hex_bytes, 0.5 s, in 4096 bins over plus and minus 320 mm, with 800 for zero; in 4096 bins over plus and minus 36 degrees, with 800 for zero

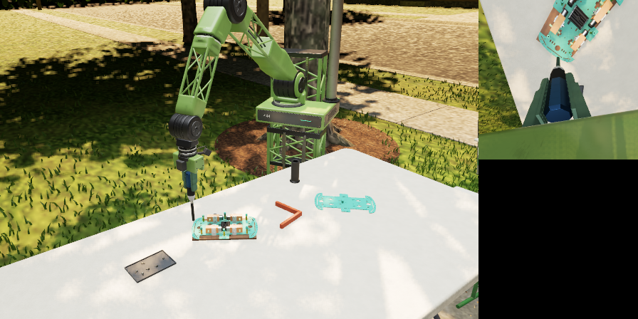R -195 689 1276, 0 100 0, 78 0 -63, 28. Base. Camera 1641, -1 41 91, 100 2 0

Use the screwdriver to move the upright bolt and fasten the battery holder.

88A8887F7800800800DB2800800800
